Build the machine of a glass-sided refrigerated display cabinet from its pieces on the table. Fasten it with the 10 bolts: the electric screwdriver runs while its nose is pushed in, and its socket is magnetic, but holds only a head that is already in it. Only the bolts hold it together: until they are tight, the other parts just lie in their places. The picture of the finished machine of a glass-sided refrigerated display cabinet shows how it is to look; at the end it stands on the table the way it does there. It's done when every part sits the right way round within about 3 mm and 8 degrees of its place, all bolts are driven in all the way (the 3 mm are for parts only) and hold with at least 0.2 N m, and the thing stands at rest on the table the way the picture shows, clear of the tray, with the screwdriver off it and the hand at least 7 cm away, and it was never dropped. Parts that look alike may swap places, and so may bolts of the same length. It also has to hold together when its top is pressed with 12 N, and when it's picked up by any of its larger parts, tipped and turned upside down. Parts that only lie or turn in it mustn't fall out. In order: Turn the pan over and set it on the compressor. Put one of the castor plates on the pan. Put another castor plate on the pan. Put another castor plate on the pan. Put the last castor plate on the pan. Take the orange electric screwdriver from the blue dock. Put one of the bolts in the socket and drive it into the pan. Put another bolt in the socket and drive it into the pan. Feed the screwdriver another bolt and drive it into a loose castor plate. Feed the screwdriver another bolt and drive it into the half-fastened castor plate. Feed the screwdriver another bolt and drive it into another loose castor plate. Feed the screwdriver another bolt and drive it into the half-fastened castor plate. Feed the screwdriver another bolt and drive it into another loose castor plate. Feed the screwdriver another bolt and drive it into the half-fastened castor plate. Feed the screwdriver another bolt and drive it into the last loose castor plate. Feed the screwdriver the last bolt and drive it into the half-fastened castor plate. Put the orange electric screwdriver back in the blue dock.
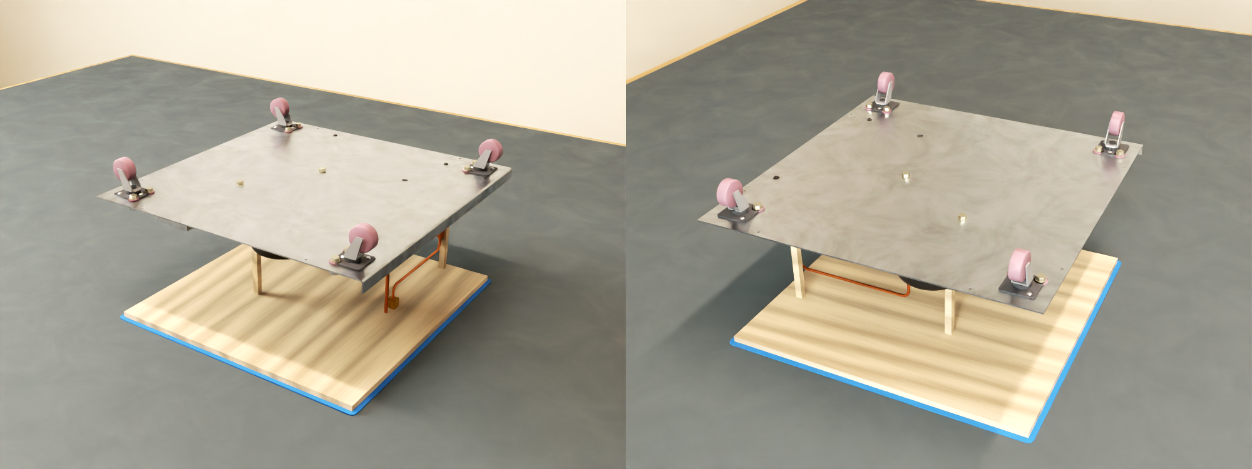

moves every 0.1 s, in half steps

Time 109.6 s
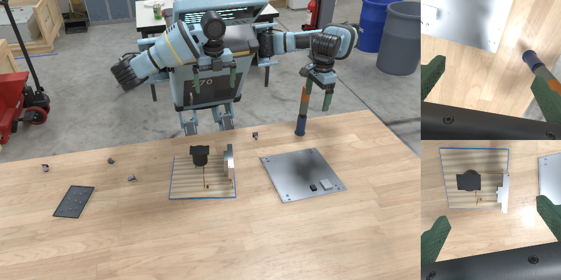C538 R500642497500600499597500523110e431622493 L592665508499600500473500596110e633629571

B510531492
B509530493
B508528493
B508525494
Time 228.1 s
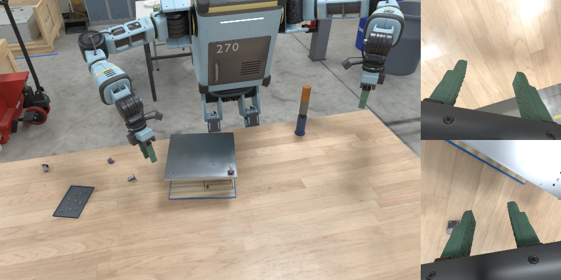C538 R435701476522597487561476425042e387619544 L630663501500600500542500591060e659600572

R410556519525526490500
R419554515523526492500
R430554516523522494500
R447550513517516495500
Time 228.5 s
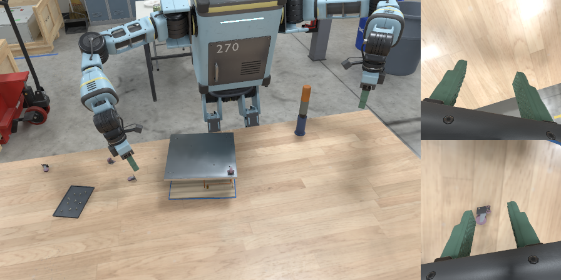C538 R419713479527596499546487412042e387621545 L629663501500600500542500591060e659600572

R467546510512512496500
R485536507506508499500
R498522502
R502512500
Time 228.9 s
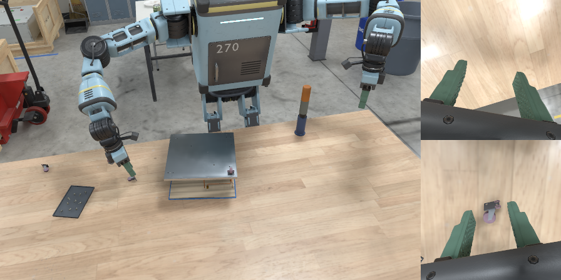C538 R416720481528596502541490410042e388624542 L629663501500600500542500591060e659600572

hold
R500500500
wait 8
R500502500
R502506500502500500500
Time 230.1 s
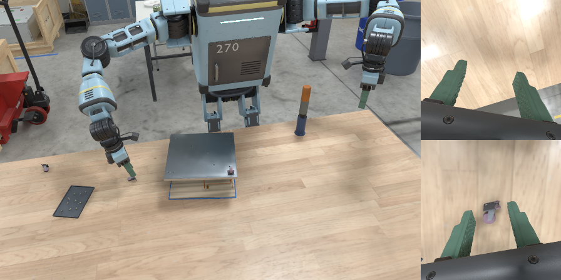C538 R416720481528596502541490410042e388624542 L629663501500600500542500591060e659600572

R504512499
R506520501
R509524503500500502500
R508524501
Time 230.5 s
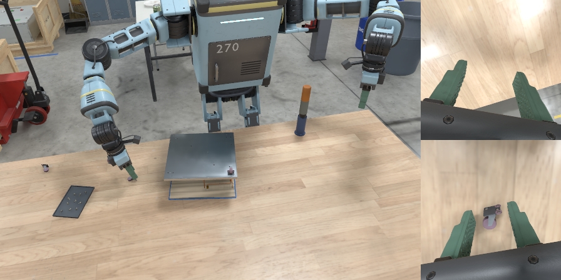C538 R417724481527596503541491409042e390626540 L629663501500600500542500591060e659600572

R506520499
R504516501
R502510500
hold
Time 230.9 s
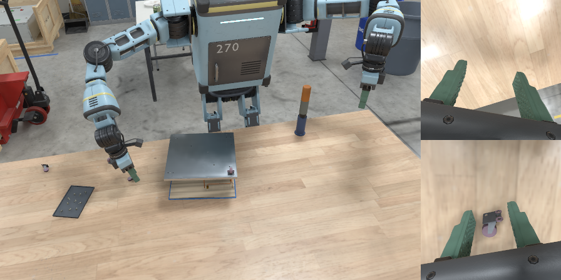C538 R418727481527596503541491409042e391628539 L629663501500600500542500591060e659600572

hold
R500500500500500500460
R500500500502500500460
R500500500502500500460
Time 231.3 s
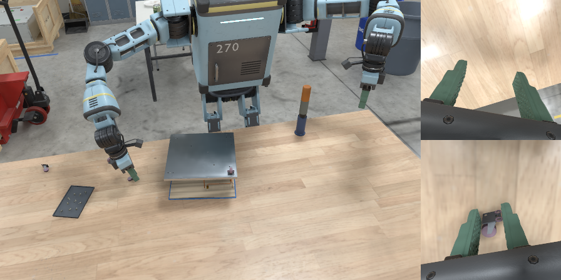C538 R418727481527596504541492409024e391628539 L629663501500600500542500591060e659600572

R500500500500500500473
hold
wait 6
R500496500 L492500499498502502500
R500492500 L481502497
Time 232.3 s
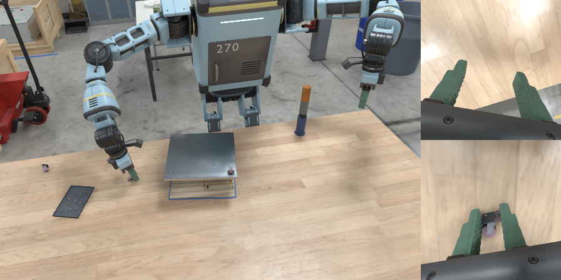C538 R418727481527596503541492409024e391628539 L629663501499600499542501591060e659600572

R502482500 L465504496495504505500
R502470500 L444504491491506508462
R512454500504508499500 L427504488488506510500
R524440500510520498500 L417506488486506513500
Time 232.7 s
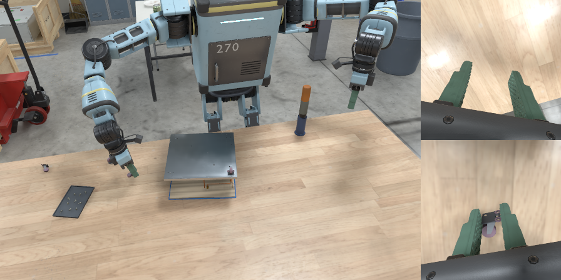C538 R419721481527596503539492408024e389625541 L618664499494600493545508589040e658601570

R541430501518532499500 L413506486486508514500
R557424501524542498500 L410504485486510514500
R567420499526550500500e504474487 L410504485484508513500
R573418500531554501500 L411504487484508513500e486500474
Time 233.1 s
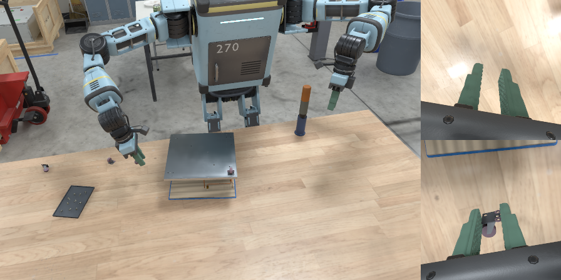C538 R430705481530595510510507401024e389620541 L598665496484597483549522584022e655602565

R581424501535560500500 L411502487484508513500
R589438499537564502500 L413500486484508513500
R599456498542570507500 L411504489484508513500
R605470497546574510500 L411504487482508513500
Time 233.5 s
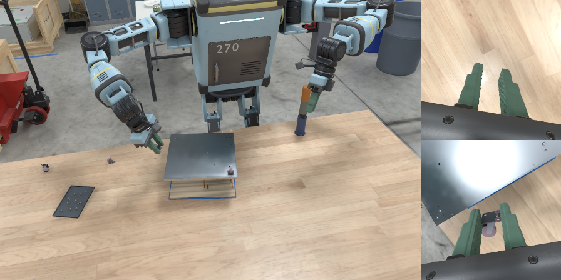C538 R450691481535592520464533413024e393617533 L579665494474593473551537578022e651603558

R607480496549578512500 L412506484482508511500e471506462
R607482494549578514500 L412504482484508511500
R610482494552578518500e563492441 L410502485484508511500
R610484494554576519500 L411504489484508511500
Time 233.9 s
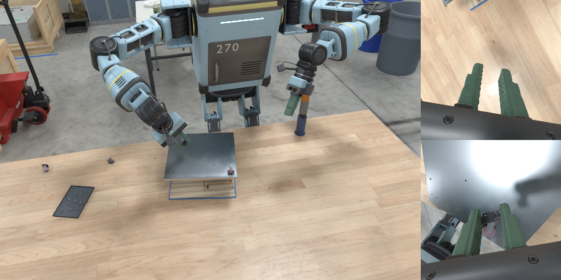C538 R473687480540586532422550463024e406617520 L560666490465586464552550569022e644605550

R612484493555574523500 L411504489482506511500
R613486495555574525500 L411506489482506511500
R611484496555572527500 L413504488482506511500e455522461
R609484496558570529500 L412502484482506511500
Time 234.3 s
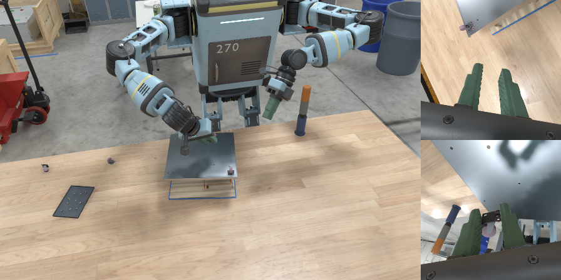C538 R497683478546578542411536529024e422616509 L540667488456578455551563559022e635610541

R597486496552560530500e583494466 L422506483485506509500
R576490495543548525500 L436512482489504506500
R554490497529532517500 L453514484490502504500
R531498503518518511500 L469518485494502503500
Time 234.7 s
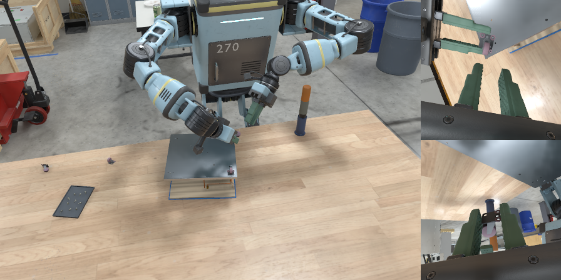C538 R514681477548572550425504566024e438616503 L526670484451572450549570552022e625616535

R514496502509510505500 L484512487
L490510491
hold
hold
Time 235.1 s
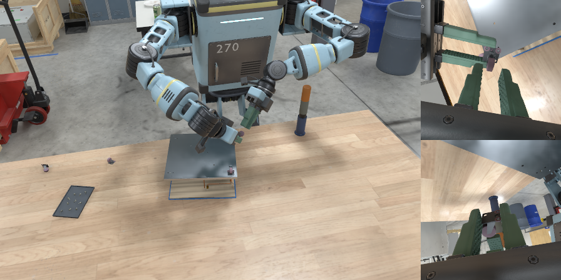C538 R516681478549571550428500570024e439616503 L523672482450571449549571551022e623618533

hold
L500500500
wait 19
L498502498
L495506495498498500500
L490512491
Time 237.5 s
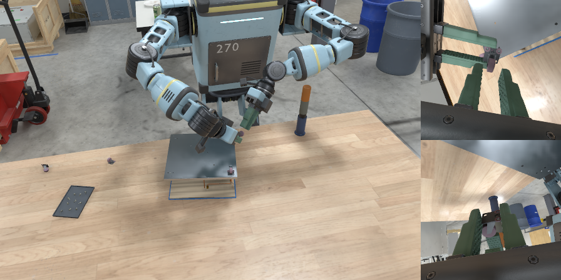C538 R516681478549571550428500570024e439616503 L523673481451570448549571551022e622619533

L488516488498498502500
L486518486
L486520488500498500500
L490516491
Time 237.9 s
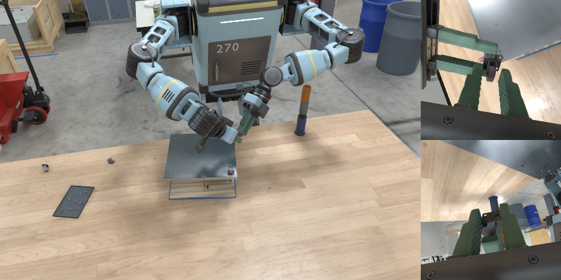C538 R516681478549571550428500570024e439616502 L520677479451570448548572551022e619622532

L495508493
L497502496
hold
hold
L500500500500500500478
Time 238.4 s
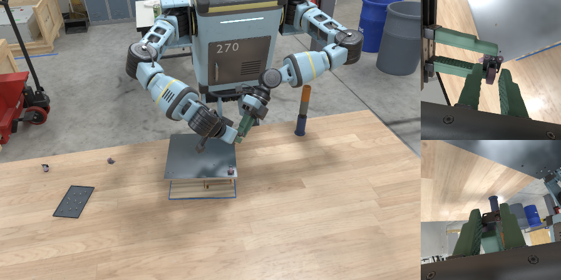C538 R516681478549571550428500570024e439616503 L519677478451570448548572551022e618623531

hold
hold
hold
hold
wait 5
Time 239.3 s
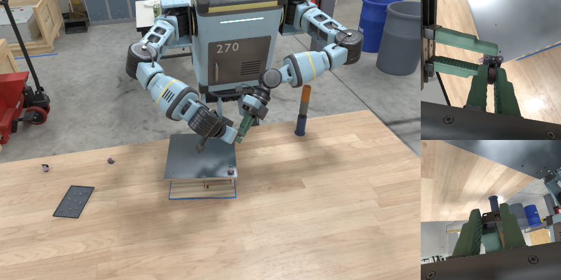C538 R516681478549571550428500570024e439616503 L519677478451570448548572551010e618623531

R500500500500500500518
hold
hold
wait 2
R500498500 L500498502
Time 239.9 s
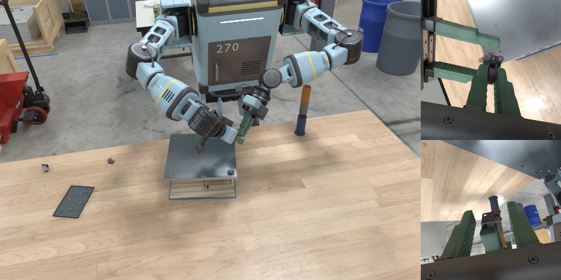C538 R516681478549571550428500570042e439616503 L519677478451570448548572551010e618623531

R498496498 L503494504
R495490495 L505490505
R490486489 L508490509502498502500
R487482486 L507494515511488506500
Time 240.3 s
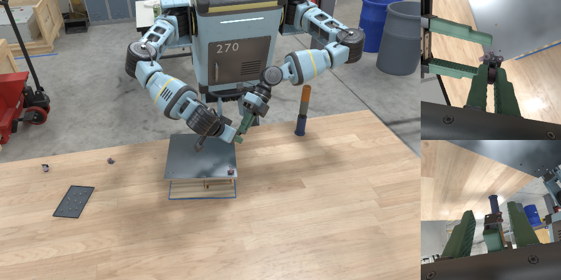C538 R515678476549571550428500570042e439615503 L520675480451570448546571553010e619622532

R487480484 L502500522524476508500e498500498
R484480487498500502500 L495508531537462512500
R480482487496500503500 L489514534547448516500
R472486490491500508500 L486520537552438518500
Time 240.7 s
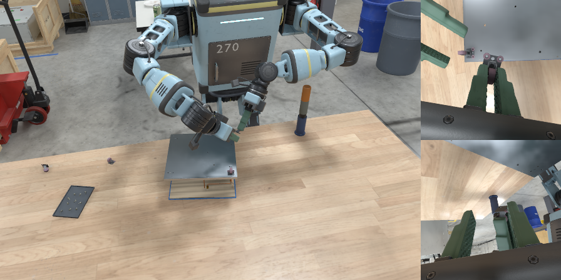C538 R511674473548573549428501570042e437613503 L519678486459580456517554582010e617625531

R464492492486500513500 L484522539553432515500e460522489
R457498495481500517500 L484522539551428512500
R451504498477500522500 L484522539548424510500
R447506499476500524500 L486522539548422506500
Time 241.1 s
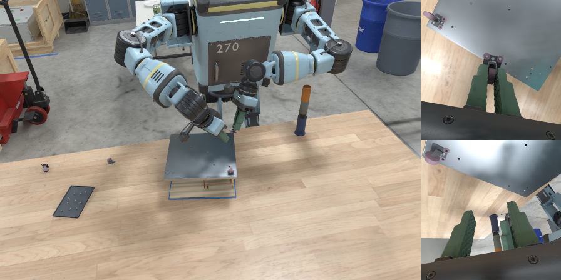C538 R501674472537585537428501570042e431606505 L516682495472591469464520591010e608630529

R447504499476500526500 L486520539545420505500
R447502499476500526500e476454516 L486518539539418502500
R447502499474500525500 L487520541536418496500
R445500499474500525500 L487520541533418492500
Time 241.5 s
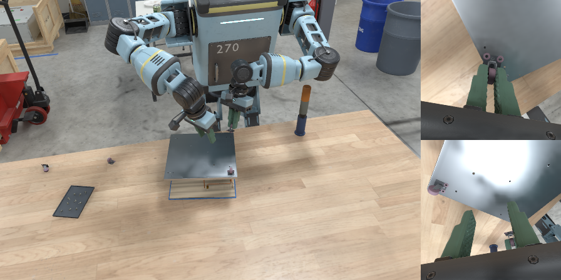C538 R490675472520596519428501570042e425597509 L513687503487598485417497556010e597637528

R445500499476498524500 L487520541531416491500e447516501
R449502498478500524500e476486516 L488524535525426490500
R457502497479500522500e474502513 L490526526518440489500
R467504499485500517500 L493530519513458492500
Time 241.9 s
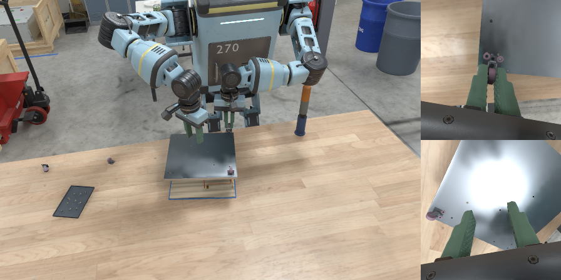C538 R479675472504600504428500569042e420594513 L511692510499600498400499508010e587641528

R480498499489500510500e487506508 L496528511505476495500
R490496500495500505500 L499522504502490498500
L500516502
L500514502
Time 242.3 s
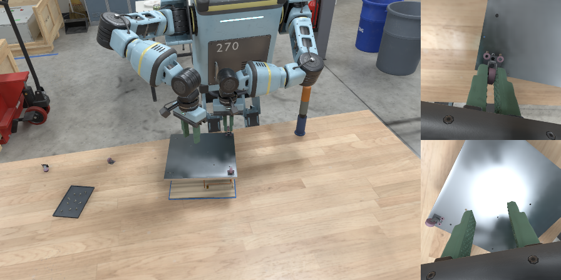C538 R477675472500600500428500569042e418594514 L510697512501600500400501501010e585643530

L502502498
hold
R500500500 L500500500500498500500
hold
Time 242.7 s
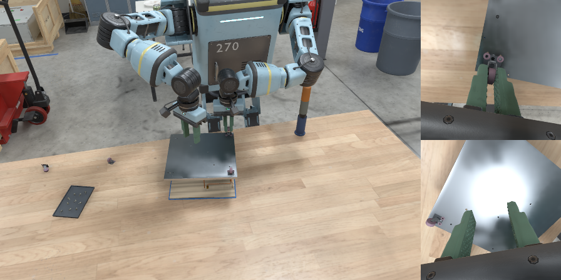C538 R477675472500600500428500569042e418594514 L510697511500600500400500500010e585643530

hold
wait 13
L500502500
L500504498
L500506498
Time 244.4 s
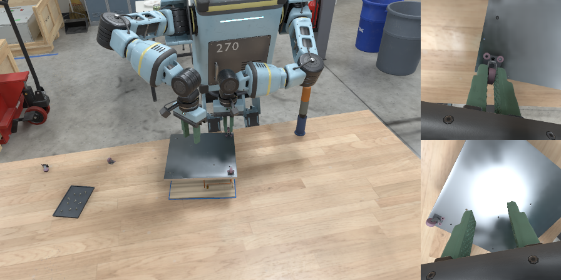C538 R477675472500600500428500569042e418594514 L510697511500600500400500500010e585643530

L498506500
L498506500
hold
hold
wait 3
